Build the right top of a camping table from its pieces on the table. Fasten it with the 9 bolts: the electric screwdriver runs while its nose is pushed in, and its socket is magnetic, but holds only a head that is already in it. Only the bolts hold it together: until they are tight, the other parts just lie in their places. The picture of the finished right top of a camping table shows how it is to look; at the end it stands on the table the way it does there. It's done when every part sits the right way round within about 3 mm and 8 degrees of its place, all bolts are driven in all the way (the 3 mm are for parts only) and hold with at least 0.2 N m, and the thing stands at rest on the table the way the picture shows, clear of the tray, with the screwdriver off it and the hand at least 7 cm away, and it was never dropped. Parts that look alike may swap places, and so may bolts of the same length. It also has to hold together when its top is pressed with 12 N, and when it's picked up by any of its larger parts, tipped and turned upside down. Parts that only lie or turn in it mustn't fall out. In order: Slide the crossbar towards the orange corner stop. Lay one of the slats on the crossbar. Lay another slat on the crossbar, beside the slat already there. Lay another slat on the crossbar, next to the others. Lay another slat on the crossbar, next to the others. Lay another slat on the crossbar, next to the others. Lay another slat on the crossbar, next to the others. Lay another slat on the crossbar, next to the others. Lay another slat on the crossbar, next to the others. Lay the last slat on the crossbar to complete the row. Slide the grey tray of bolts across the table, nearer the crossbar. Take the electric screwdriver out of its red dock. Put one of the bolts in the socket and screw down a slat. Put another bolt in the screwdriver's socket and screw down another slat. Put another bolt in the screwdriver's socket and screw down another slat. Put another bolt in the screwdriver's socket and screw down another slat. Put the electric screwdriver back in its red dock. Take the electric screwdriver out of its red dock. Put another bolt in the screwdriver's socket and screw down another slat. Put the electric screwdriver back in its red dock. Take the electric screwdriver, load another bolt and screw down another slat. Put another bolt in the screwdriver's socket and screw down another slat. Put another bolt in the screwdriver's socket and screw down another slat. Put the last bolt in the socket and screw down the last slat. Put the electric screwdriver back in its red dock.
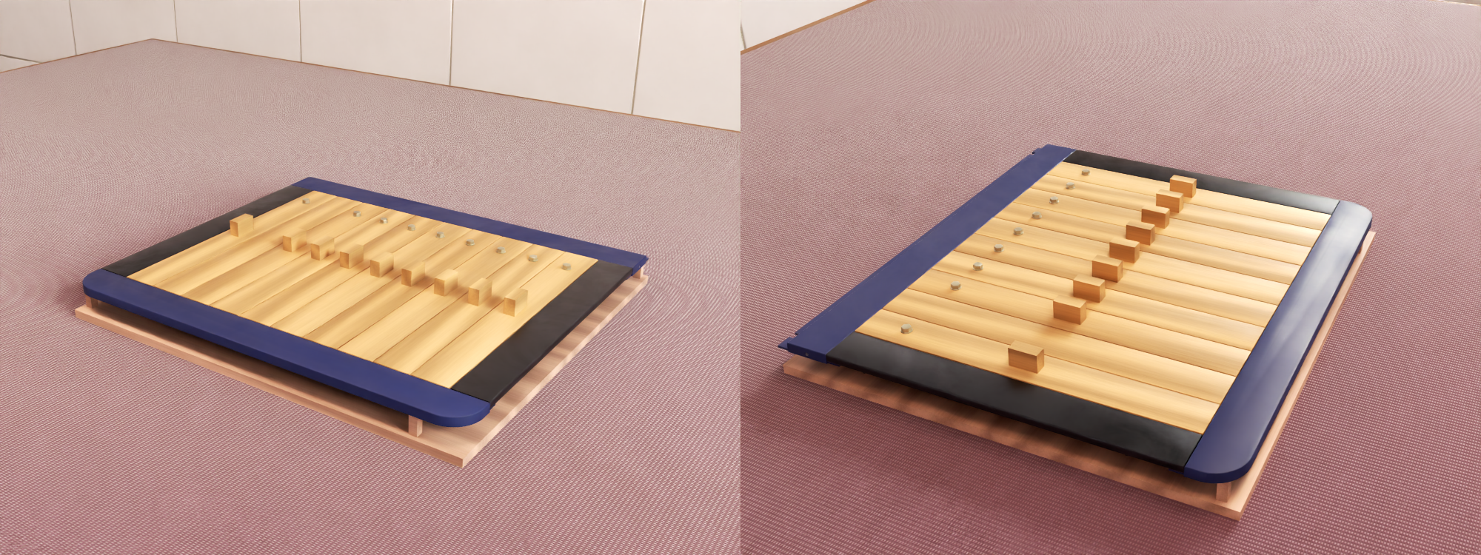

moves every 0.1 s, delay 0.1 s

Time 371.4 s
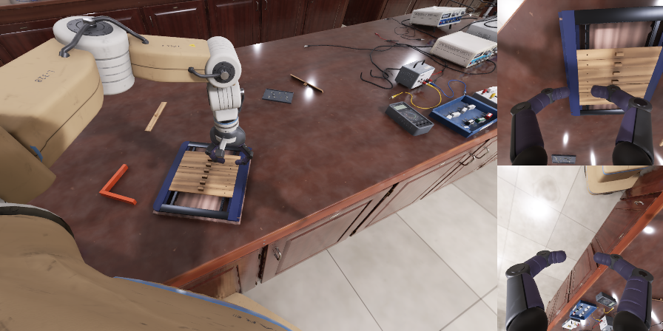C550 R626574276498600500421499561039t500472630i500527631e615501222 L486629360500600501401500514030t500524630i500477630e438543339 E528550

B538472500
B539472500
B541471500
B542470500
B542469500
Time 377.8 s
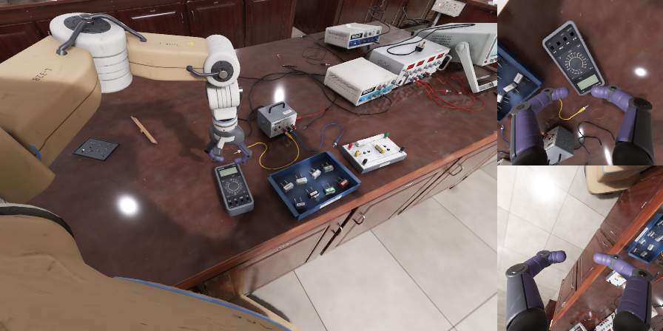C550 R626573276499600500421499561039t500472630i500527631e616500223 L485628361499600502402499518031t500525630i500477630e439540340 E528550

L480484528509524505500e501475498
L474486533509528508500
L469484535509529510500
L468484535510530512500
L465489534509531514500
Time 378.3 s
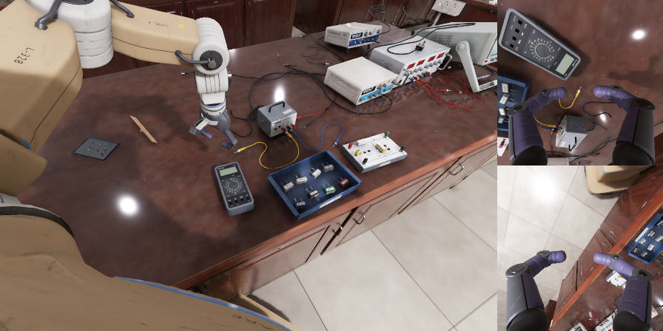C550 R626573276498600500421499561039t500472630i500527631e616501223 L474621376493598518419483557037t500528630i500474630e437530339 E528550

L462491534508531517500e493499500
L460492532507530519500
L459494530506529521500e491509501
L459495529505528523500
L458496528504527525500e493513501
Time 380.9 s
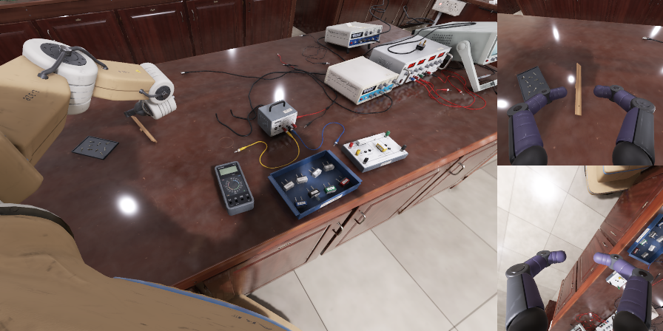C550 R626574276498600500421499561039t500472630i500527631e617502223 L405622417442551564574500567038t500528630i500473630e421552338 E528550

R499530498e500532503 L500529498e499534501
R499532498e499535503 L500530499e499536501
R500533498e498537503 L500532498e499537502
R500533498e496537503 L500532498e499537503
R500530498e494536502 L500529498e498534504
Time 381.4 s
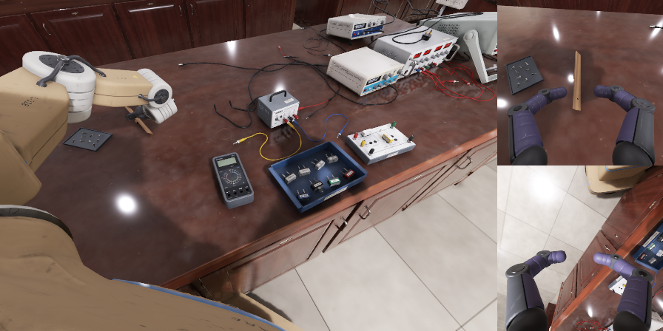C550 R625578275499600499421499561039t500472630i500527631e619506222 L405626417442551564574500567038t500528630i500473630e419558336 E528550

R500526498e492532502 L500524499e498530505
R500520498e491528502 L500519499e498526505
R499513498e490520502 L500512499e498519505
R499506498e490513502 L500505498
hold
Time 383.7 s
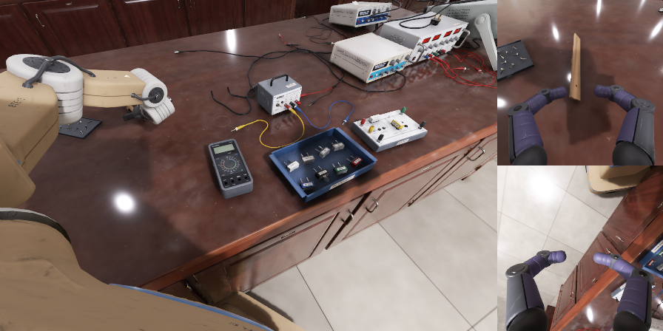C550 R625575274499600500421499561039t500472630i500527631e617502220 L404625415442551564575500567038t500528630i500473630e415555335 E528550

L497517492500501500500
L496516496500501500500
L495511502
L493506505
L492502507
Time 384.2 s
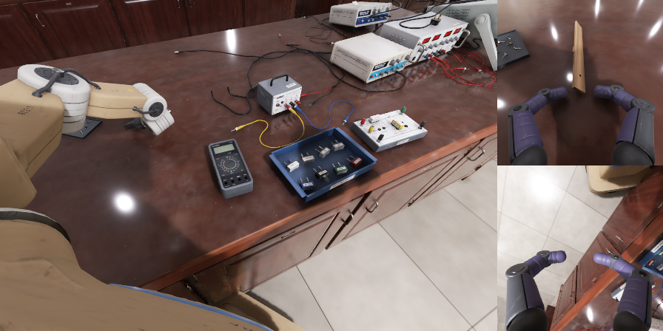C550 R625575274499600500421499561039t500472630i500527631e617502220 L402633414443551565575500566038t500528630i500473630e415559334 E528550

L492500507
L493499507
L495498504
L497498502
hold
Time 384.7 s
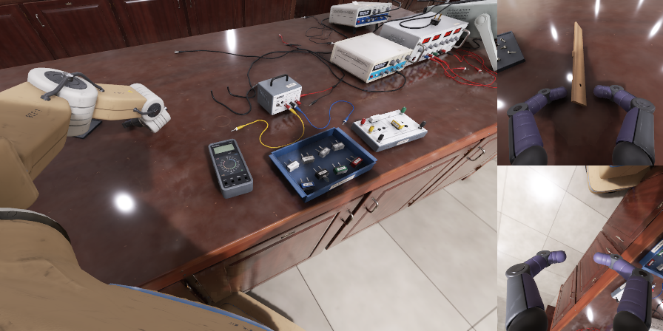C550 R625575274499600500421499561039t500472630i500527631e617502220 L398633418443551565576500566038t500528630i500473630e417560334 E528550

hold
hold
Lt500493500i500505500
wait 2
Li500505500
Lt500499500i500505500
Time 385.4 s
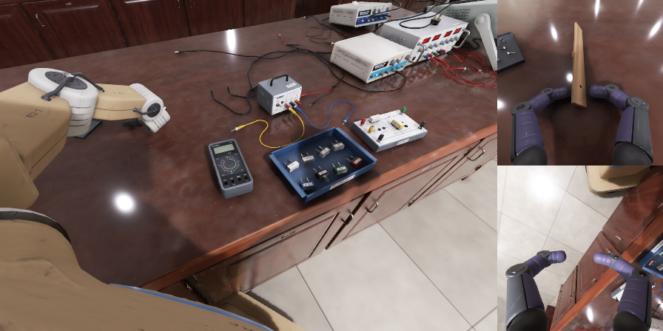C550 R625575274499600500421499561039t500472630i500527631e617502220 L398634418443551565576500565027t500521630i500478630e417560334 E528550

Lt500498500
Lt500497500i500505500
Lt500497500i500505500
Lt500497500
Lt500497500i500505500
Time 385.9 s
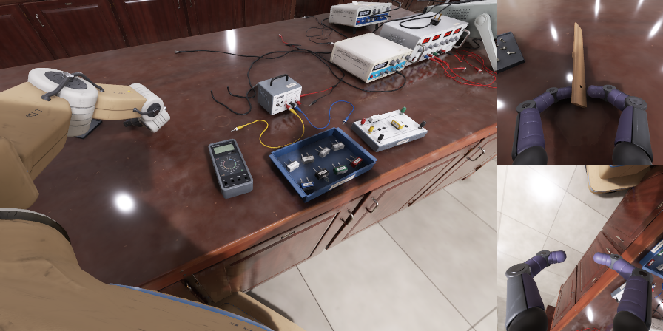C550 R625575274499600500421499561039t500472630i500527631e617502220 L398634418443551565576500566017t500518630i500485630e417560334 E528550

Lt500496500i500505500
Lt500496500i500505500
Lt500496500i500505500
Lt500496500i500505500
Lt500499500i500505500
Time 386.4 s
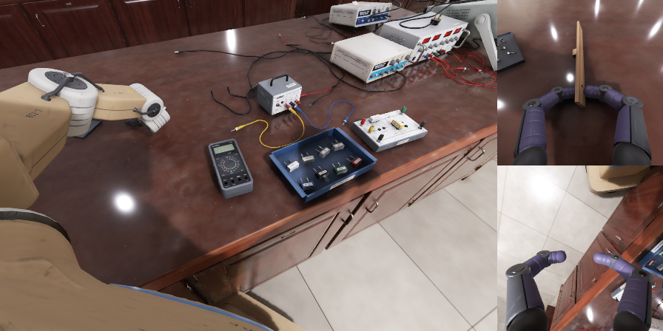C550 R625575274499600500421499561039t500472630i500527631e617502220 L398634418443551565576500566005t500513630i500491630e417560334 E528550

Lt500499498i500503498
Lt500497496i500506495
Lt500494496i500508494
Li500507495
Lt500494497i500508496
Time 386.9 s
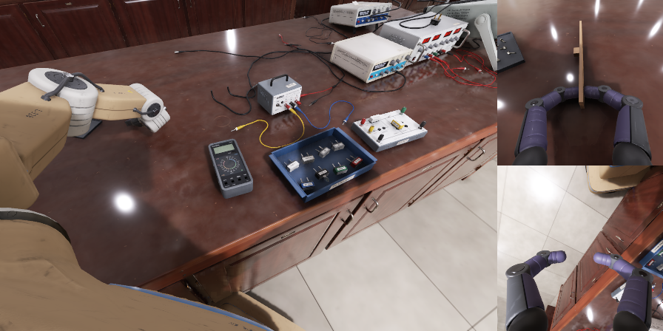C550 R625575274499600500421499561039t500472630i500527631e618502220 L398634418443551565576500566001t500511629i500494629e417560334 E528550

hold
hold
L500497498500501500500
L501496495
L502496492499502499500
L505497487498503498500
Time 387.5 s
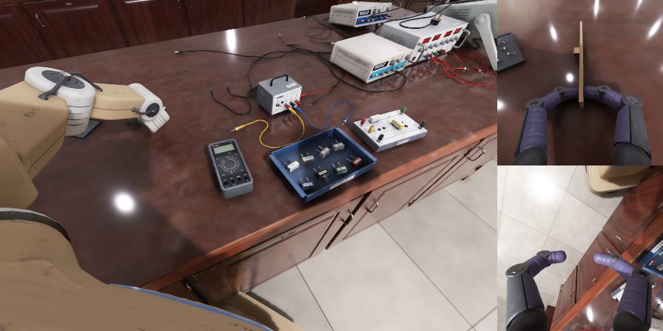C550 R625575274499600500421499561039t500472630i500527631e618502220 L399633417444551566576500565000t500511629i500494630e415559334 E528550

L507496482497504497500
L510496478497505497500
L512497476496506496500
L512499475495506496500
L512499474495506496500
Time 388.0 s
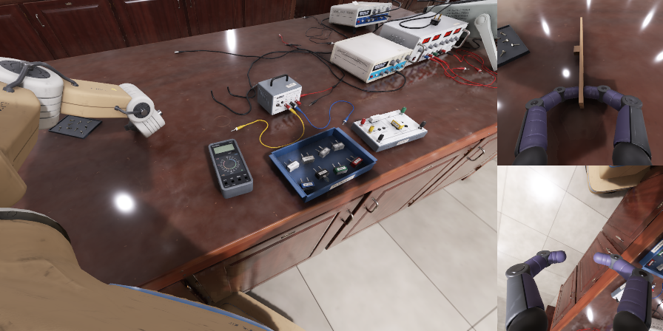C550 R625575274499600500421499561039t500472630i500527631e618502220 L403632408452557567581500559000t500511629i500494630e406554331 E528550

L513498472494506497500
L513498473494506497500
L512498474495506497500
L512499473494506497500
L513498473494506497500
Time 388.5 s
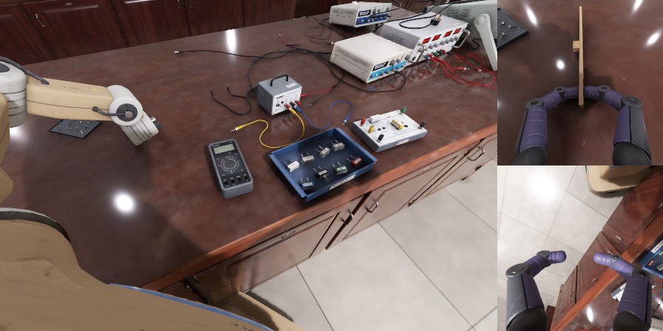C550 R625575274498600500421499561039t500472630i500527631e618502220 L409633395463565566587500549000t500511629i500494630e397550327 E528550

L512498474494506497500
L512498475494506497500
L512498474494506497500
L512498473494506497500
L512498473494506498500
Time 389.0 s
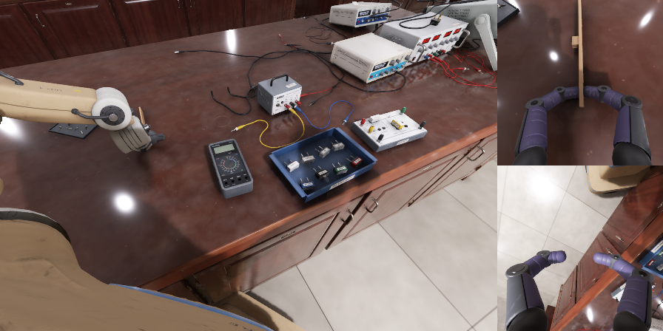C550 R625575274499600500421499561039t500472630i500527631e618502220 L416632382474574562592500539000t500511629i500494630e391548323 E528550

L512499473494506498500t500494498
L513499473494506498500
L513498473494506498500i500509495
L512498475494506498500t500495497
L512498475494506498500i500509494
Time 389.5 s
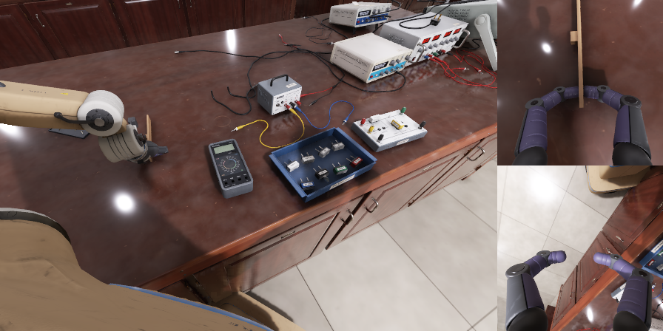C550 R625575274499600500421499561039t500472630i500527631e618502221 L422632368483581557596500529000t500510630i500494630e388547320 E528550

L511499475494505499500
L510499478495504499500
L508500483496504499500
L505500489497503499500
L503500493
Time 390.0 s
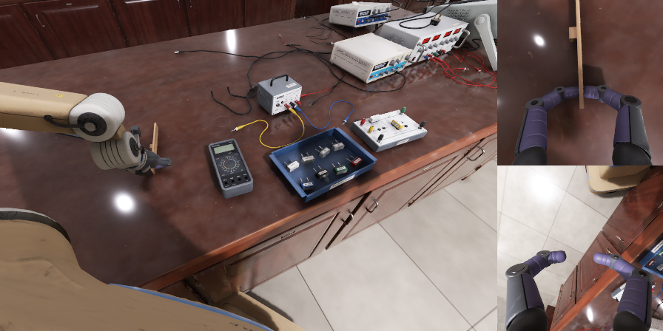C550 R625575274499600500421499561039t500472630i500527631e617502221 L428633356491586550598499519000t500511630i500494630e387547319 E528550

L502499496499501500500
L501499498499500500500
hold
hold
hold
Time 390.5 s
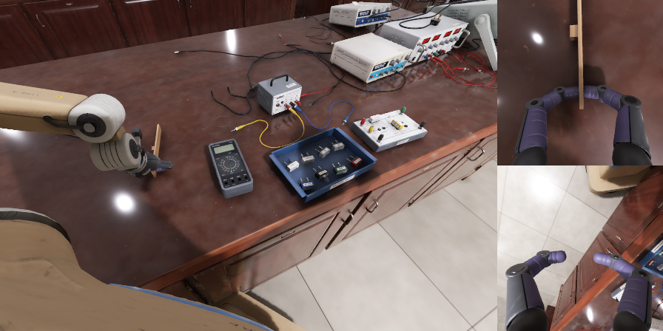C550 R625575274499600500421499561039t500472630i500527631e618502221 L428633355491587549598499519000t500511630i500494630e387547320 E528550

Li500508495
Lt500498499i500504498
Lt500501500i500500501
Lt500502500i500498500
Lt500504500i500496500
Lt500511501i500486499
Lt500510500i500486500
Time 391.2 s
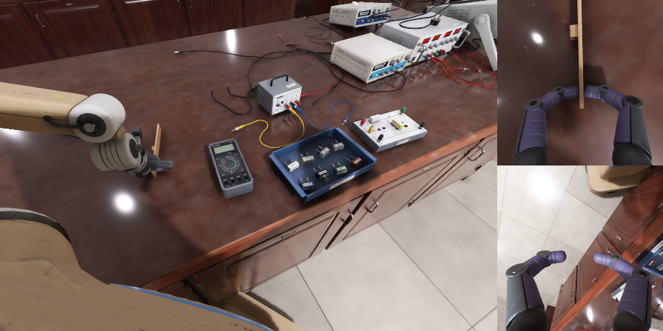C550 R625575274499600500421499561039t500472630i500527631e618502221 L428633355491587549598499519005t500513630i500492630e387547320 E528550

Lt500505499i500490500
hold
Lt500499500
hold
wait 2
L501498499
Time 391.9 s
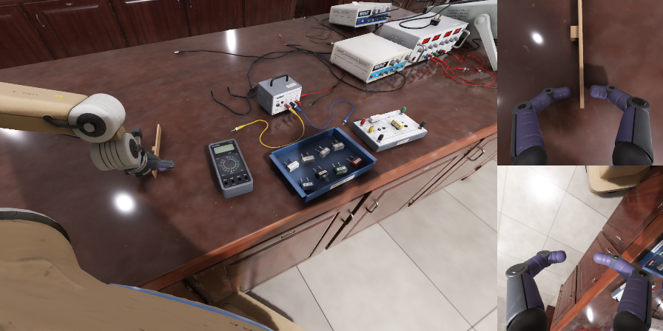C550 R625575274499600500421499561039t500472630i500527631e618502221 L428633355491587549598499519026t500521630i500479630e387547320 E528550

L502497499
L503496500
L505496501
L508496501e511497510
L510496501
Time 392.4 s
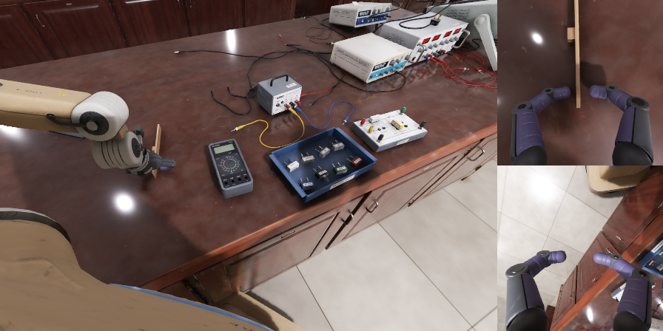C550 R625575274499600500421499561039t500472630i500527631e618502221 L431632355491587549598499519026t500521630i500479630e390547322 E528550

L509495500
L508494500
L505489502
L501483504
L496479508e496487497
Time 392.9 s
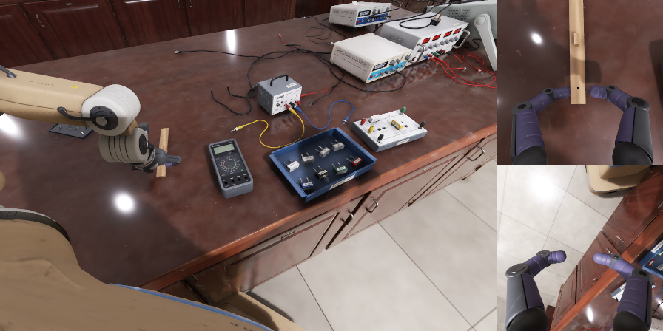C550 R625575274499600500421499561039t500472630i500527631e617502220 L434628356491587549598499519026t500521630i500479630e393545325 E528550

L492477513
L492480514
L494486511
L496490506
L498494502
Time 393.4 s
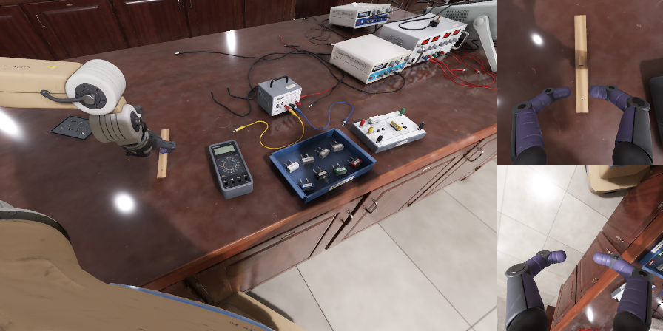C550 R625576274498600500421499561039t500472630i500527631e618502221 L431621363491587549598499519026t500521630i500479630e389542322 E528550

hold
hold
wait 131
L500499499500498499500
L500499500501494499500t500502500i500498500
L501498502501487497500e514494511
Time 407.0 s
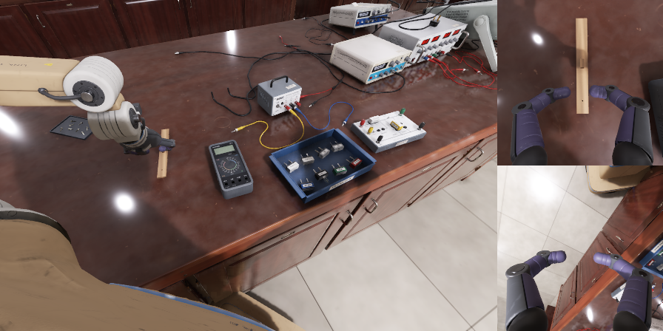C550 R625576274499600500421499561039t500472630i500527631e618502221 L431621363491587548598499521026t500521630i500479630e389542322 E528550

L501498503501480496500e521488516
Re499501503 L500498504502472494500e528483520
L500500504503466492500e535479521
L499499506505461491500e536482519
L500495506506459491500e536482516
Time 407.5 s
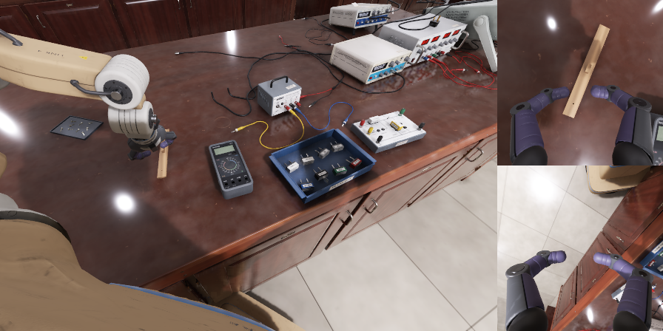C550 R625576274498600500421499561039t500472630i500527631e618503220 L431621365477587544573485567030t500523630i500477630e403533331 E528550

L501497504506458490500
L502499504506460490500e529492510
L502499504507461490500
L502498504508461490500e520497506
L502499502508461490500e518497505
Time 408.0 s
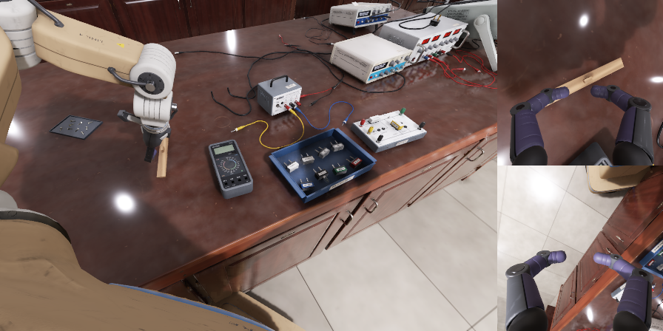C550 R625576274499600500421499561039t500472630i500527631e618502220 L432620368466588534513469594030t500523630i500477630e414529335 E528550

L502499502508461490500e517496504
L502499502508462490500
L502499502508463490500
L502499502508462491500
L502499503508462491500
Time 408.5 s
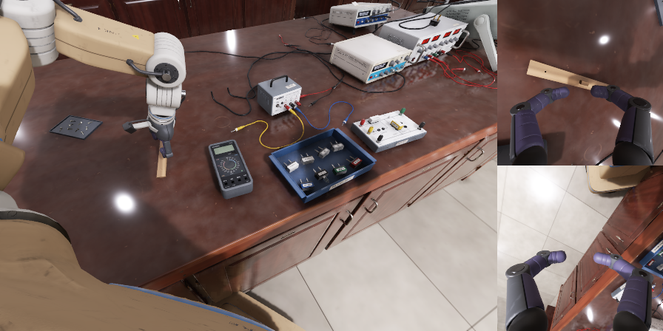C550 R625576274499600500421499561039t500472630i500527631e618502220 L433621370463591519439460569030t500523630i500477630e420530336 E528550

L501499503508463491500
L500499502508463492500e506498501
L499499502508463493500
L500499503508462493500
L498500503508461492500
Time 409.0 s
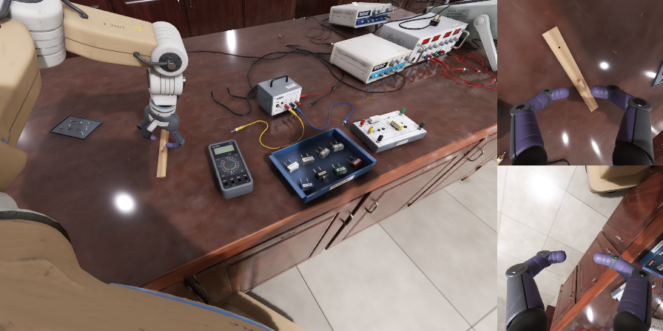C550 R625576274499600500421499561039t500472630i500527631e618502220 L434621372466594509408465515030t500523630i500477630e422530337 E528550

L498501503508461493500e500500500
L498501504509460493500
L498500504508461493500
L497501503508460492500e493506499
L496502503507460492500
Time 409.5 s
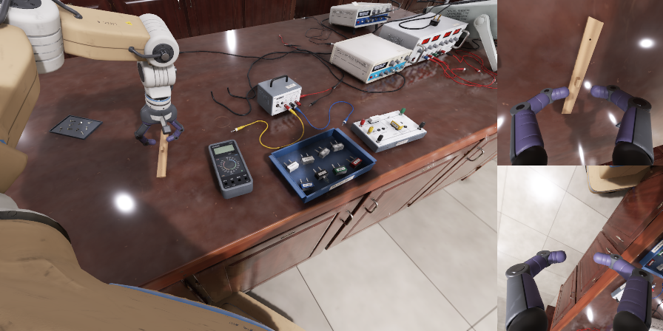C550 R625576274498600500421499561039t500472630i500527631e618502220 L433622375475597501418480446030t500523630i500477630e420532337 E528550

L496502503507459492500
L496503502506459492500
L496502502505460492500
L496503502504461492500
L497503502504465493500
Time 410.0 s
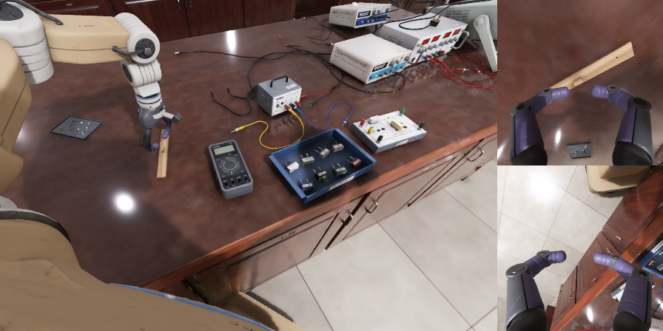C550 R625576274498600500421499561039t500472630i500527631e618503220 L431624377490599498475496403030t500523630i500477630e413536335 E528550

L497502502503470493500
L498500501502479495500e493502497
Re499500503 L499500500501486497500
L499499499501493498500
L500498499
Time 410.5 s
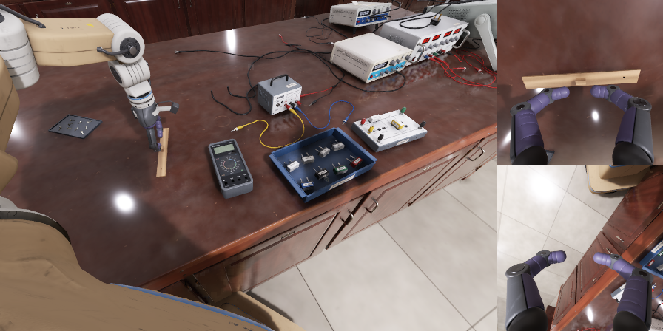C550 R625576274499600500421499561039t500472630i500527631e618502220 L429626378500600500517500402030t500523630i500477630e407538333 E528550

L500500498500500500500
hold
hold
hold
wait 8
L500500498
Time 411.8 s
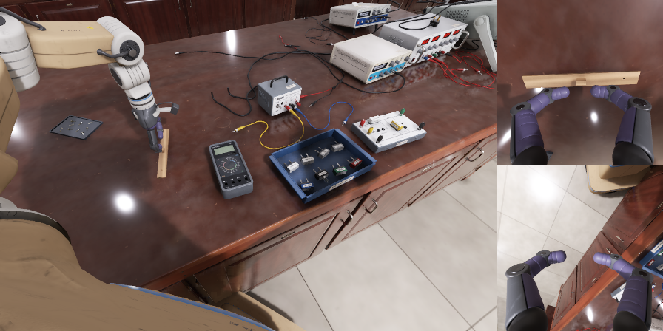C550 R625576274499600500421499561039t500472630i500527631e618503220 L429626378500600500517500402030t500523630i500477630e407538333 E528550

L499504498
L499509498
L499513498
L500513498
L500512497
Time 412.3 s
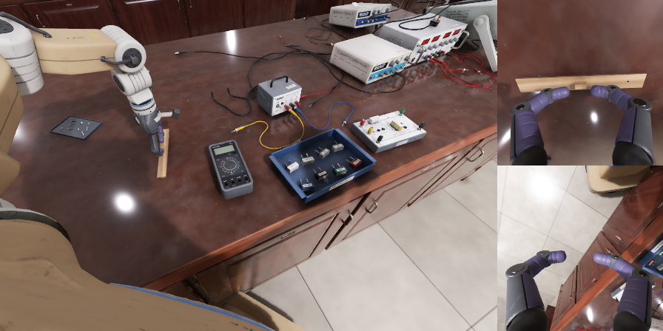C550 R625576274499600500421499561039t500472630i500527631e618503220 L429631378499600499517499401030t500523630i500477630e408541333 E528550

L500508498
L500505498
L500502499
hold
hold
Lt500497500i500502501
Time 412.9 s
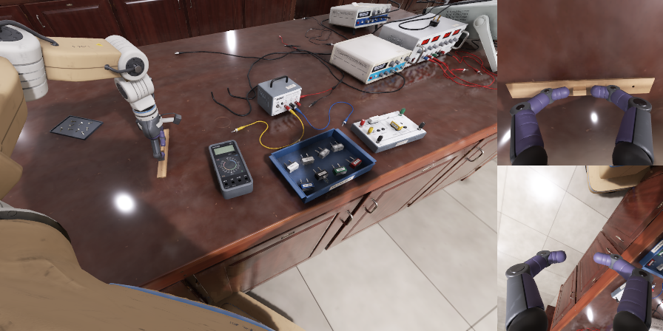C550 R625576274499600500421499561039t500472630i500527631e618503220 L429634378500600500517500402030t500523630i500477630e408542334 E528550

Lt500494500i500510500
hold
Li500505500
hold
Lt500498501i500499501
hold
Lt500497500
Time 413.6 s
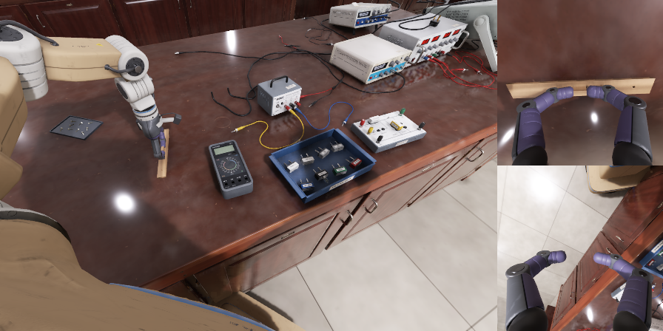C550 R625576274499600500421499561039t500472630i500527631e618503221 L429634378500600500517500401016t500516630i500484631e408542334 E528550

Lt500498498i500506497
Lt500493495i500515492
Lt500488492i500522486
Lt500490494i500518489
Lt500489494i500518490
Lt500490495i500517491
Lt500491496i500516492
Lt500492496i500515493
Lt500493496i500514493
Li500512494
Lt500494497
Li500511495
hold
Lt500495497i500510495
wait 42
L500497498
L500494498
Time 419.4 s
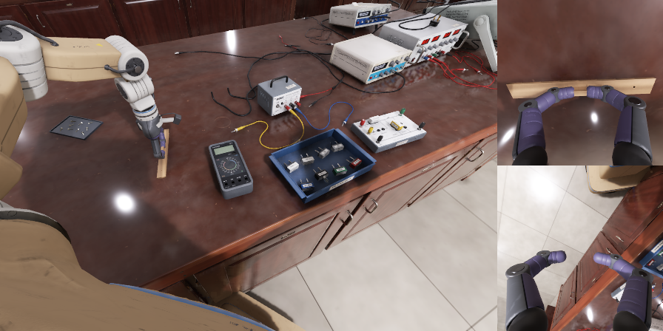C550 R625576274499600500421499561039t500472630i500527631e618503220 L429635378499600500517500402013t500515629i500486630e408542333 E528550

L500488499
L501482500
L501474499
L501466499
L500465498e501482499
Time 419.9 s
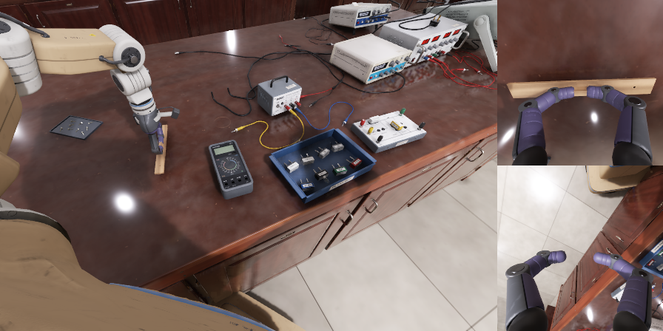C550 R625576274499600500421499561039t500472630i500527631e618503220 L429626378500600500517500401013t500515629i500486630e406537332 E528550

L500470498
L500477499
L500484499e505490501
L501490499
Lt500495498
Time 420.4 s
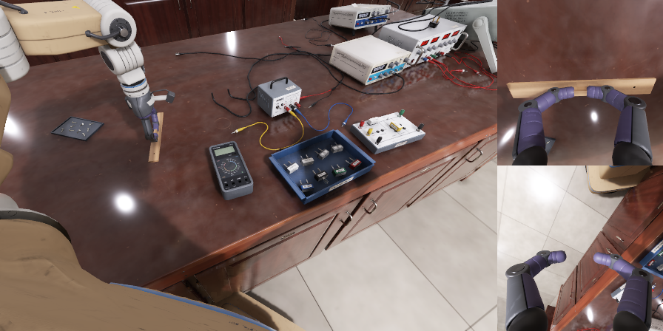C550 R625577274498600500421499561039t500472630i500527631e618503220 L429615378500600500517500402013t500515629i500486630e406532332 E528550

L500498498
hold
hold
hold
hold
B497502502
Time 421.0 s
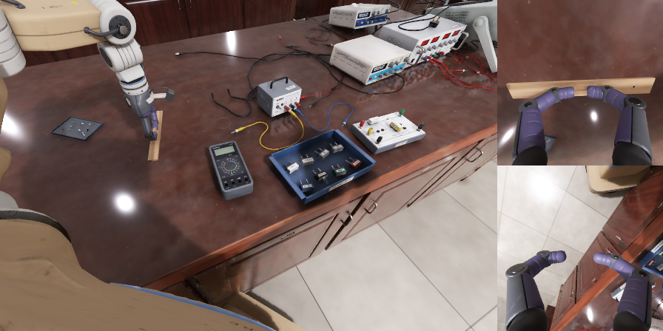C550 R625577274499600500421499561039t500472630i500527631e618503220 L429615378500600500517500402013t500516629i500486630e406532332 E528550

B490508507
B480517514
B469525521
B461531527
B457535530
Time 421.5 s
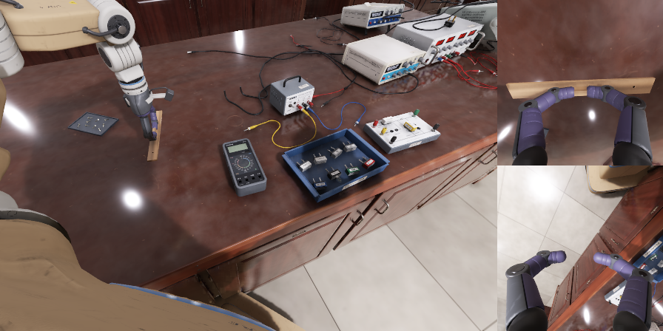C550 R624578274498600500421499561039t500472630i500527631e617503219 L428615377499600500517500402013t500516629i500486630e404532331 E528550

B454537532
B457534530
B460531528
B469525522
B480516514
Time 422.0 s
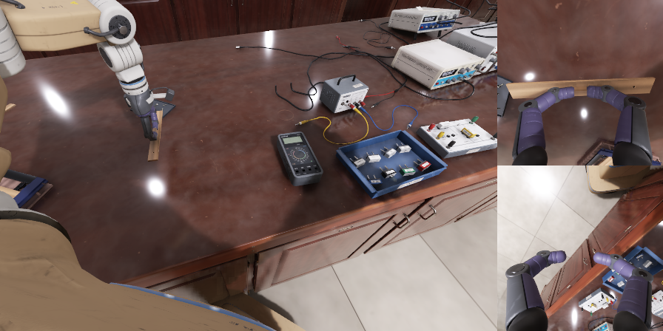C550 R625577274499600500421499561039t500472630i500527631e618503221 L430615378500600500517500402013t500516629i500486630e405532331 E528550

B490508507
L503498499500500501500 B494507505
L501498499 B489514510
L496499498 B480523517
B472532523
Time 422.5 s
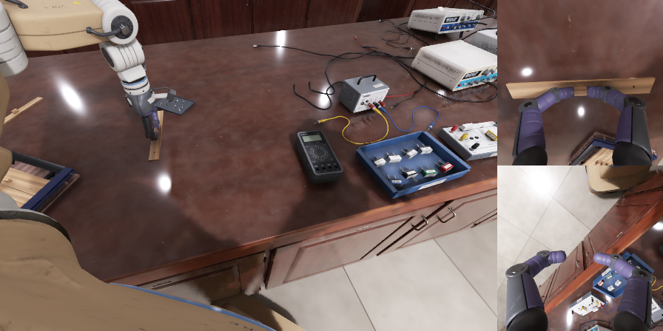C550 R625578274498600499421499561039t500472630i500527631e616503220 L429615378498600499517500401013t500516629i500486630e404532332 E528550

B466538527
B463541530
B464540530
B466539528
B469535525
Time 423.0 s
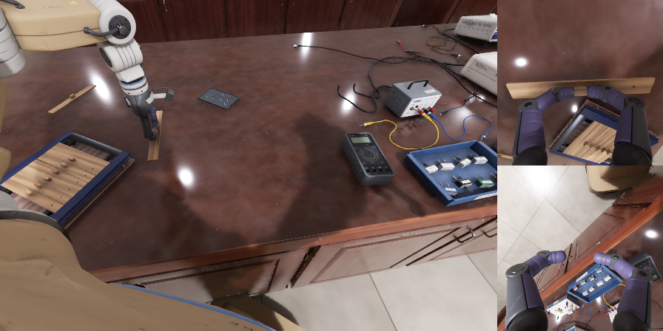C550 R625577274499600500421499561039t500472630i500527631e616503221 L429615378499600500517500402013t500516629i500486630e403532330 E528550

B476527519
B485517513
B493509507
B495508505
B491516510
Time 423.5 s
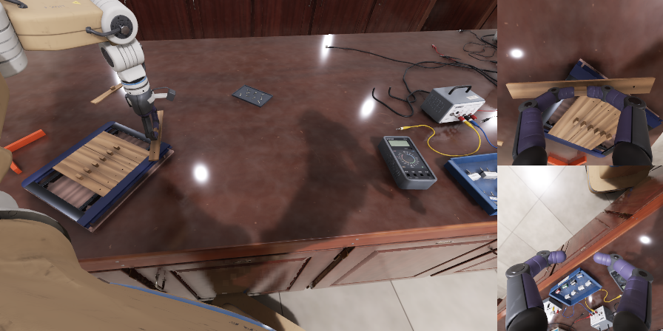C550 R626577274498600500421499561039t500472630i500527631e618503221 L430615378499600500517500401013t500516629i500486630e406532332 E528550

B484527517
B478536522
B474543526
B472546529
B472545530
